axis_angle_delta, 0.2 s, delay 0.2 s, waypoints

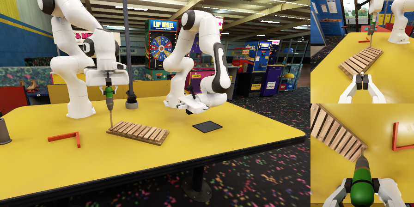R 374 -168 222, -1 0 -100, 1 -100 0, 36. L 447 189 135, 0 -99 -11, -100 0 0, 2. Camera 1155 -175 401, -91 29 -30, 30 95 1

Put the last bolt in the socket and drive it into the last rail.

right position: 4.7 0.0 -0.5; rotation: 0.01 1.00 0.01 13.7; gripper: 0.0
left position: 0.0 0.0 0.0; gripper: 0.0
